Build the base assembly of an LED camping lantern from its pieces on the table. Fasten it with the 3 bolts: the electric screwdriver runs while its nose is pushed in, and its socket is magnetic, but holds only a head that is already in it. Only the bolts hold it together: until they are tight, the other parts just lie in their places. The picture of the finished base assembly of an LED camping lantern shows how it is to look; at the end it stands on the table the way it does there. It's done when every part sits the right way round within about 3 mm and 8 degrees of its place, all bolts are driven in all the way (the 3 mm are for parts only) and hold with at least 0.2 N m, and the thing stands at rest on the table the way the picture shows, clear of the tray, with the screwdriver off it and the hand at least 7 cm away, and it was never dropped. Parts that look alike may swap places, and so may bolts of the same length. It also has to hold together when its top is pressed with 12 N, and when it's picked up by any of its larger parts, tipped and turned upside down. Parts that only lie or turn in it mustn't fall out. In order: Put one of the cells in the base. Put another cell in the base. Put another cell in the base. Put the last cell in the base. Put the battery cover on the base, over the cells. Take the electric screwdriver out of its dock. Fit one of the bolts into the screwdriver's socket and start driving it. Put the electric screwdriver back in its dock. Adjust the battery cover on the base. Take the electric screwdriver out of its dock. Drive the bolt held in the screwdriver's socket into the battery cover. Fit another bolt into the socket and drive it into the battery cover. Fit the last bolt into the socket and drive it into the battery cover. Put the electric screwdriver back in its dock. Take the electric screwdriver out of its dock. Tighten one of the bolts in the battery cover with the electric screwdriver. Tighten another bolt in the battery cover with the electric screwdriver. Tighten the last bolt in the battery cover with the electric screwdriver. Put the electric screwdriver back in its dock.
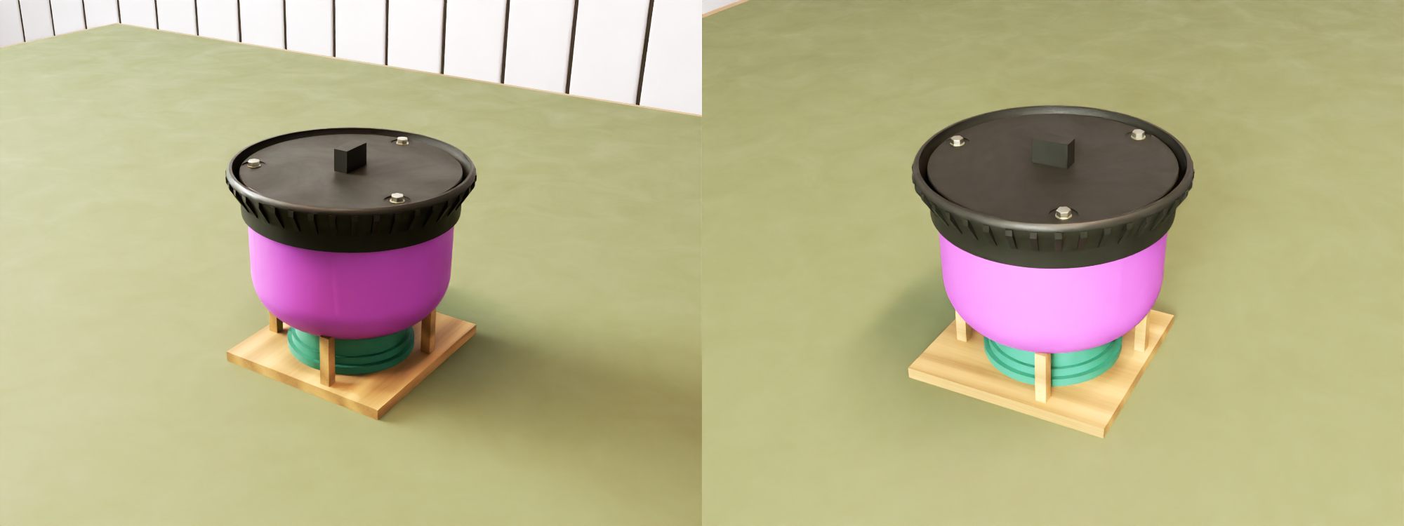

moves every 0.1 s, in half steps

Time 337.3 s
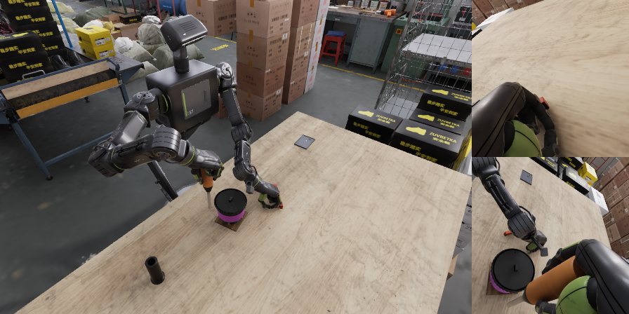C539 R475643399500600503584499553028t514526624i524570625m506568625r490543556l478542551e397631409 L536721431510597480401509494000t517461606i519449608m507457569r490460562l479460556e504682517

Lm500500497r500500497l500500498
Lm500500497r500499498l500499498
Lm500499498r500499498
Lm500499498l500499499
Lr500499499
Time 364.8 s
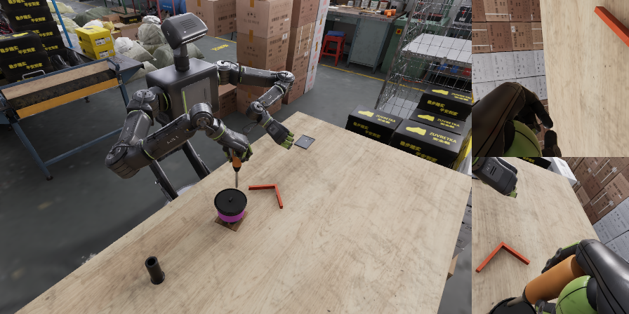C539 R499647427500600505599499514027t515527624i524571625m506567625r490543556l478542551e409633409 L559677488571567521470502595000t517462606i519444608m506457574r490460566l479461559e559636565

L524492540495466515500t500501500i500499500
L522492541495466515500
L522494543492466514500
L525498544490466512500
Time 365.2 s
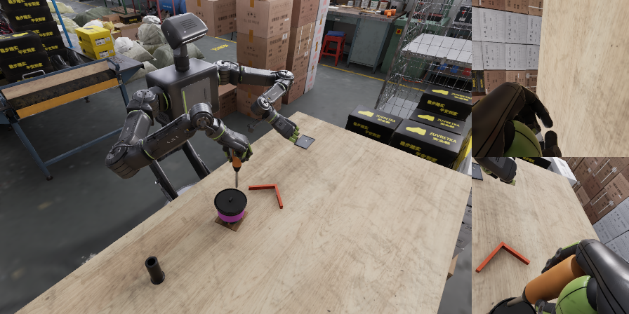C539 R499647427500600505599499514027t515527624i524571625m506567625r490543556l478542551e409633409 L564676497556576534447501585000t517463606i519443608m506457574r490460566l479461559e559636569

Rt501521494 L527498543490468512500
L527496543492468512500e500494528
L525496544490466512500
L523498545489466511500
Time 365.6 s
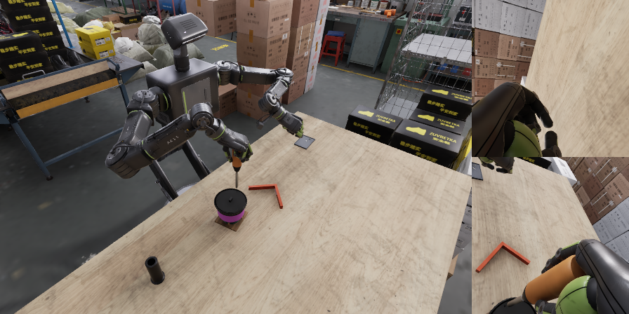C539 R499647427500600505599499514027t515527624i524571625m506567625r490543556l478542551e409633409 L570676506539583540427501569000t517463606i519443608m506457574r490460566l479461559e559636576

L525500544488466509500
L526502546486468509500
L524506547486468509500
L524508547486466507500
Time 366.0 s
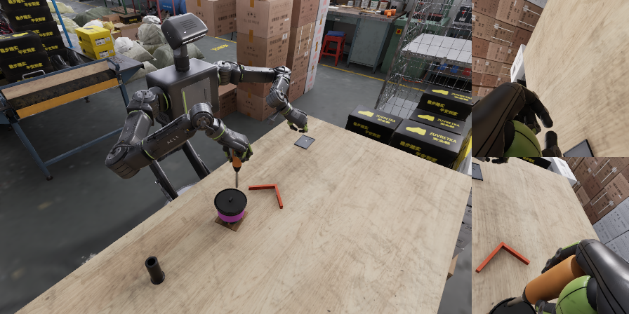C539 R499647427500600505599499514027t515527624i524571625m506567625r490543556l478542551e409633409 L574677515524589539414501551000t517463606i519443608m506457574r490460566l479461559e557636584

L522508547485466506500t500501500i500499500
L524510547485466506500
L522514547485468506500
L521516545484468504500e490494536
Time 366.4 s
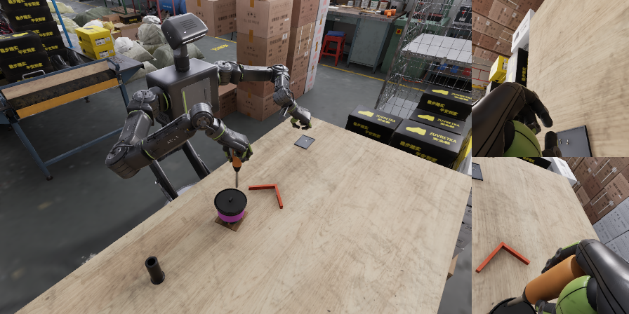C539 R499647427500600505599499514027t515527624i524571625m506567625r490543556l478542551e409633409 L579680524510594534404501527000t517464606i519442608m506457574r490460566l479461559e555637593

L521516544485466501500
L522516543485466501500
L522518543484468502500
L522522541483468500500
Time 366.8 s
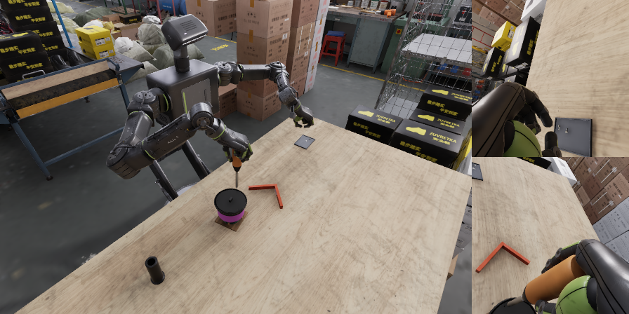C539 R499647427500600505599499514027t515527624i524571625m506567625r490543556l478542551e409634408 L584685534500597522400500500000t517464606i519442608m506457574r490460566l479461559e552636600

L519526540484466497500t500501500
L516528537484466497500
L517530534484466497500
Rt502521493 L515532533485466495500
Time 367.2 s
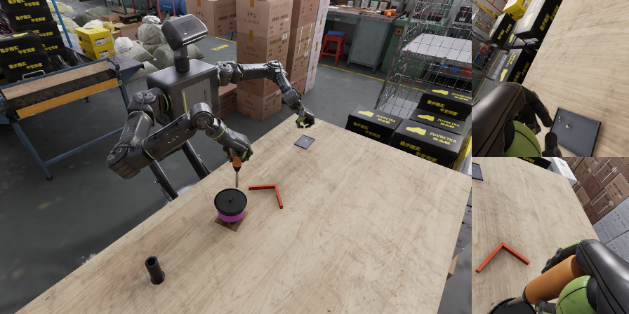C539 R499647427500600505599499514027t515527624i524571625m506567625r490543556l478542551e409634408 L588691541497599511403500477000t517465606i519442608m506457574r490460566l479461559e550637606

L511532534485468493500i499499500
L510532533485468493500
L509534531486466492500i500499500
L508538527486466492500
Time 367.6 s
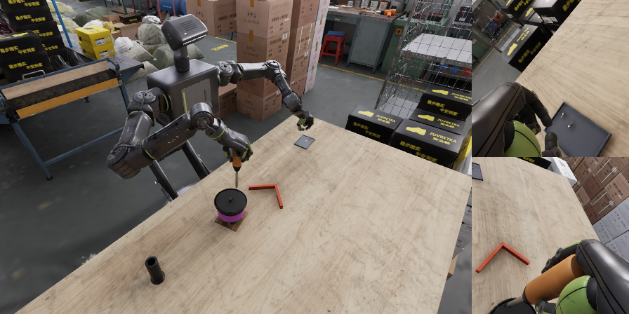C539 R499647427500600505599499514027t515527624i524571625m506567625r490543556l478542551e409634408 L592700548501600498413500451001t517465606i518441608m506457574r490460566l479461559e548638609

L507540525486468492500t500501500
L508542521488466490500
L504542518488466490500
L503540514489470489500
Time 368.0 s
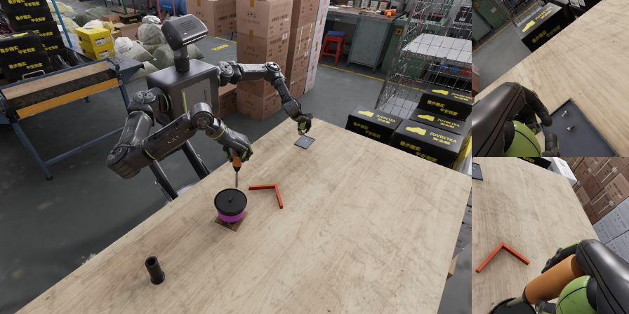C539 R499647427500600505599499514027t515527624i524571625m506567625r490543556l478542551e409634408 L594709552509599490428499431002t517466606i518441608m506457574r490460566l479461559e547641610

L502536512491472488500e502512489
L501524508493480492500
Ri498488497
L496500501
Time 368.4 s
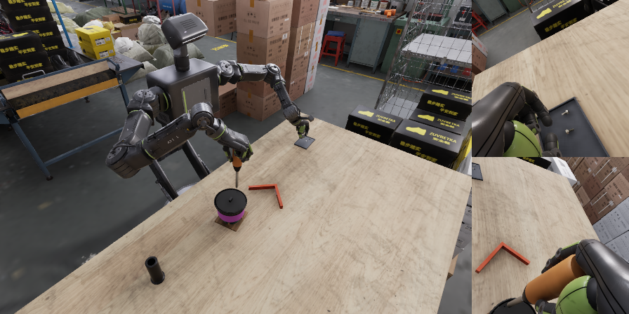C539 R499647427500600505599499514027t515527624i524571625m506567625r490543556l478542551e409633409 L595715554516598486439499421002t517466606i518441608m506457574r490460566l479461559e547642608

hold
hold
hold
hold
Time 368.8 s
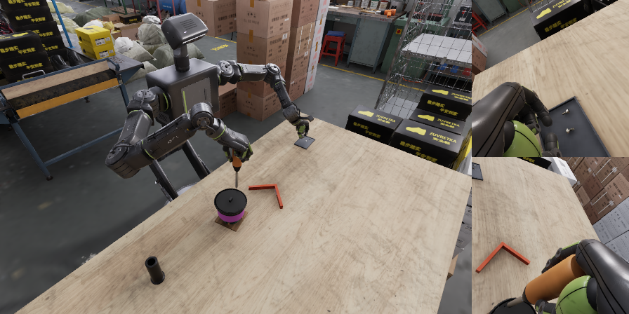C539 R499647427500600505599499514027t515527624i524571625m506567625r490543556l478542551e409633409 L595715554516598486439499421002t517466606i518441608m506457574r490460566l479461559e547642608

hold
hold
hold
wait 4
R496504501
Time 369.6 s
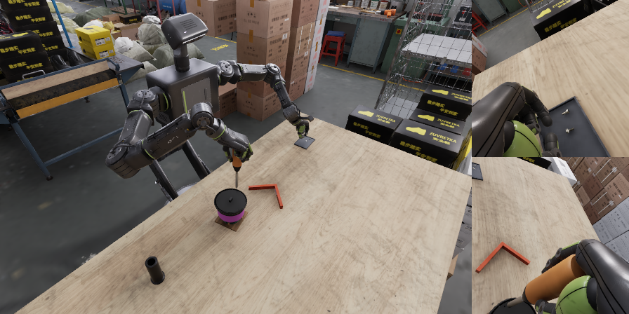C539 R499647427500600504599499514027t515527624i524571625m506567625r490543556l478542551e409633409 L595715554516598486438499421002t517466606i518441608m506457574r490460566l479461559e547642608

R497516503
R499520503
R501516502
R499508503
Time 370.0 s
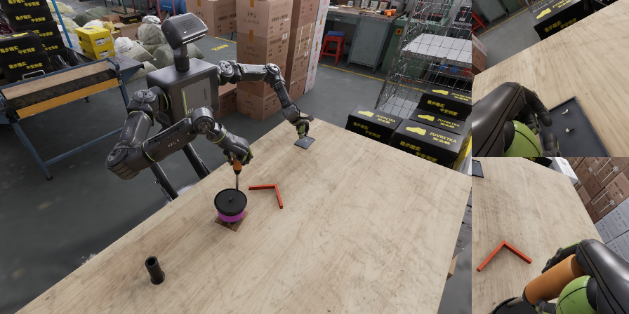C539 R499651428500600505599499514027t515527624i524571625m506567625r490543556l478542551e408635409 L595715554516598486438499421002t517466606i518441608m506457574r490460566l479461559e547642608

hold
hold
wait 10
R497498499
hold
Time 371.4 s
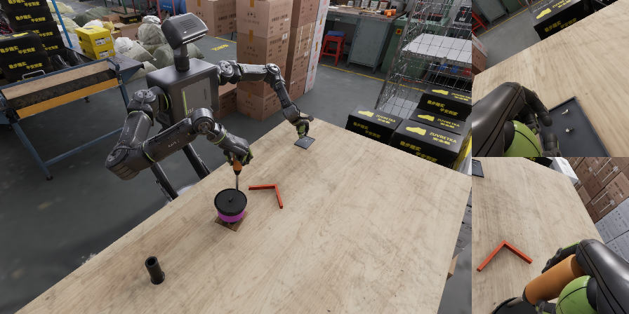C539 R499652428500600505599499514027t515527624i524571625m506567625r490543556l478542551e408636409 L595715554516598486438499421002t517466606i518441608m506457574r490460566l479461559e547642608

R497500499
hold
R498500501
R498500501
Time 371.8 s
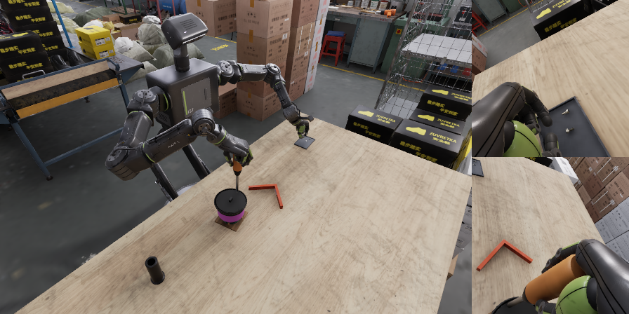C539 R499652427500600504599499514027t515527624i524571625m506567625r490543556l478542551e408636409 L595715554516598486438499421002t517466606i518441608m506457574r490460566l479461559e547642608

hold
R496496501t502520494
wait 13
R496496501
R496498501
hold
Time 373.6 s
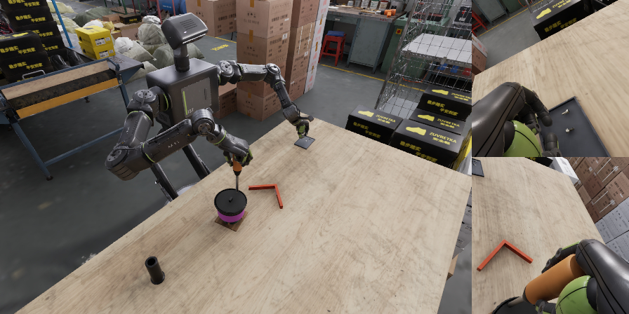C539 R499652428500600504599499514027t515527624i524571625m506567625r490543556l478542551e408636409 L595715554516598486438499421002t517466606i518441608m506457574r490460566l479461559e547642608

R496498500
hold
R497496499
hold
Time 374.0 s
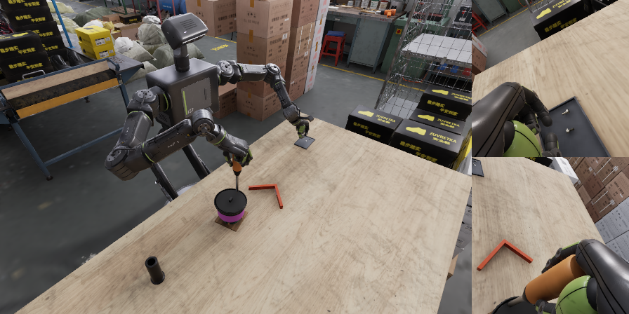C539 R499652427500600505599499514027t515527624i524571625m506567625r490543556l478542551e408636409 L595715554516598486438499421002t517466606i518441608m506457574r490460566l479461559e547642608

R500496500
R501496502t501520494
R499498503
R497496503
